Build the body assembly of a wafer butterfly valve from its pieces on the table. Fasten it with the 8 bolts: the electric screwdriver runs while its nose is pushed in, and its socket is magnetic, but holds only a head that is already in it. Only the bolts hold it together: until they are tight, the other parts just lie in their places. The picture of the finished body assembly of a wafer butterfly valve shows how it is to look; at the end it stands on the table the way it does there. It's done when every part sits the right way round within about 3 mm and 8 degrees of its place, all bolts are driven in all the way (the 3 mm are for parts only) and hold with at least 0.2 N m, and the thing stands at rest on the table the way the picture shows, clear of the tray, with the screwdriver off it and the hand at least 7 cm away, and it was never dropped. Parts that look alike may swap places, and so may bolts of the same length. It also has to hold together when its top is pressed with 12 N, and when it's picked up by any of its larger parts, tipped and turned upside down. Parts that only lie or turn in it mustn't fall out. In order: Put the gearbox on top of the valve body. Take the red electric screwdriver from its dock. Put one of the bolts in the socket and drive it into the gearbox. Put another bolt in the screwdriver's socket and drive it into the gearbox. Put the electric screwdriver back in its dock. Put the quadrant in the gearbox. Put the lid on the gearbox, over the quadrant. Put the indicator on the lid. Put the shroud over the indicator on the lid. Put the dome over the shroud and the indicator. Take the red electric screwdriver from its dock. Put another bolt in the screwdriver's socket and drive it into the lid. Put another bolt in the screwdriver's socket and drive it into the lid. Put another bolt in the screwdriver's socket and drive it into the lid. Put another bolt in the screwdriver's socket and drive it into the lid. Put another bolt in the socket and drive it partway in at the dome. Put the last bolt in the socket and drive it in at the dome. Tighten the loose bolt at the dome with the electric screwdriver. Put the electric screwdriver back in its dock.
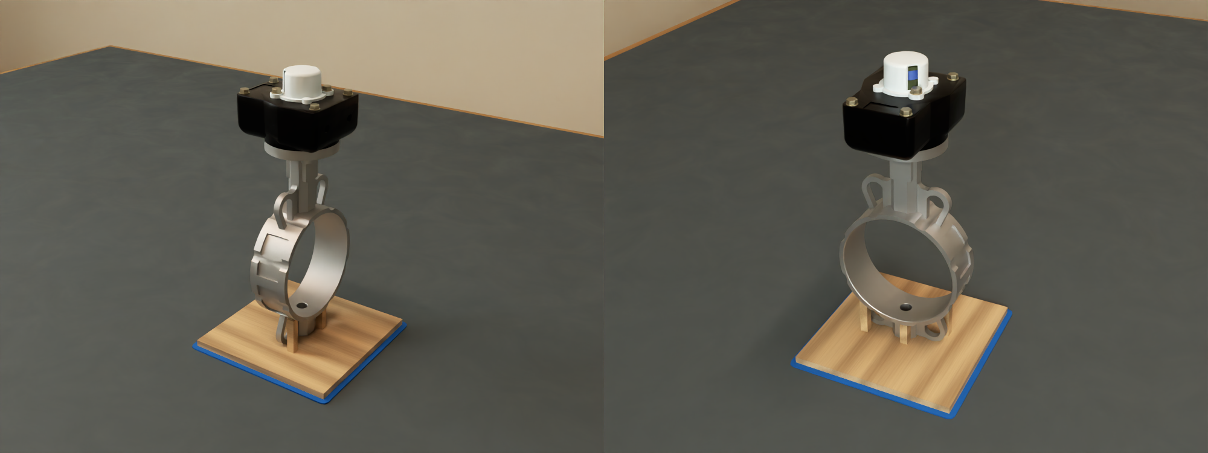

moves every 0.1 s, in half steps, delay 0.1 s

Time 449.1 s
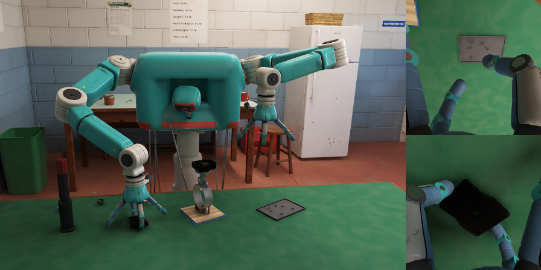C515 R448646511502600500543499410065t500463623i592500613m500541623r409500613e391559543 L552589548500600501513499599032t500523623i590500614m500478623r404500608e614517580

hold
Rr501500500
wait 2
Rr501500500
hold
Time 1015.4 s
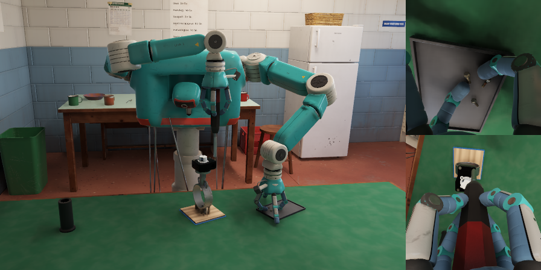C515 R509561531502600500484500401021t500483623i518500622m500518623r484500623e437519540 L558648535500600499400500496018t500516611i596500609m500485611r404500608e603548568

Ri470496480m497470480r530496480
Rt499521488i470496480m497470480r530496479
Rt499521488i470496480m497470480r531496479
Rt499521488i470496480m497470480r531496479
Rt499521488i470496480m497470480r530496479
Rt499521488i470496480m497470480r530496480
Ri470496480m497470480r530496479
Ri470496480m497470480r531496479 Lt500505503m500495502
Ri470496480m497470480r531496479
Ri470496480m497470480r530496479
Ri470496480m497470480r530496480
Rt499521487i470496480m497470480r530496479
Ri470496480m497470480r531496479 Lm500497503
Ri470496480m497470480r531496479 Lt500503502m500498501
Rt499521488i470496480m497470480r530496479 Lt500499499m500503498r501500501
Rt499521488i470496480m497470480r530496480 Lt500496497i497500503m500507496r505500504
Rt499521488i470496480m497470480r530496479 Lt500495497i494500505m500508495
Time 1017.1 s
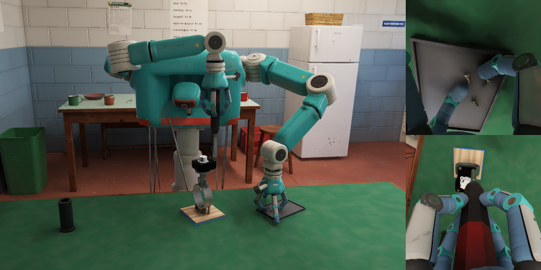C515 R509561531502600500483500401021t500483623i518500622m500518623r484500623e437519540 L558649535500600499400500496018t500515610i596500609m500485610r405500609e603548568

Rt499521488i470496480m497470480r531496479 Li494500505r505500504
Rt499521488i470496480m497470480r531496479 Lt500503503i502500498m500496503r497500497
R500492502t499521488i470496480m497470480r530496479 L500498502i502500498r497500498
R500496502i470496480m497470480r530496480 Lr497500497
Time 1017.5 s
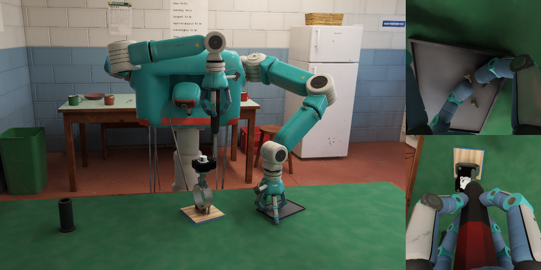C515 R509561531502600500483500401021t500483623i518500622m500518623r484500623e437519540 L559649535501600499400501496011t500512608i593500611m500488608r407500611e603548568

Ri470496480m497470480r531496479 Lt500505504i503500497r498500498
Ri470496480m497470480r531496479 Lm500496503
Ri470496480m497470480r531496479 Lt500505504i502500498m500496503r498500498
Ri470496480m497470480r531496479 Lt500505504m500496503
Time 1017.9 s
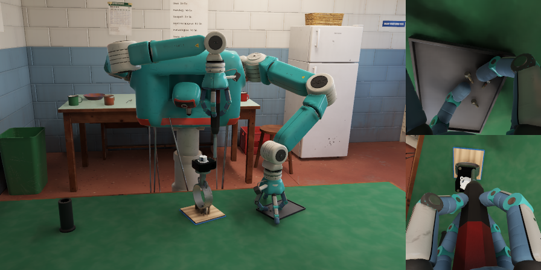C515 R509561531502600500483500401021t500483623i518500622m500518623r484500623e437520540 L559649535501600499400501496015t500514609i596500609m500486609r407500611e603548568

Rt499521487i470496480m497470480r531496479 Lt500505504m500496503
Rt499521487i470496480m497470480r530496479 Lt500505504m500495503
Ri470496480m497470480r530496479 Lt500506504m500495503
Ri470496480m497470480r531496479 Lt500506504m500495503
Rt499521488i470496480m497470480r531496479 Lt500506504m500496503
Rt499521488i470496480m497470480r531496479
Rt499521488i470496480m497470480r531496479 Lt500505504m500496503
Ri470496480m497470480r531496479
Ri470496480m497470480r531496479 Lt500505504m500496503
Ri470496480m497470480r531496479
Ri470496480m497470480r531496479 Lt500505505m500496504
Ri470496480m497470480r531496479
Rt499521487i470496480m497470480r531496479
Ri470496480m497470480r531496479 Lt500505504m500496503
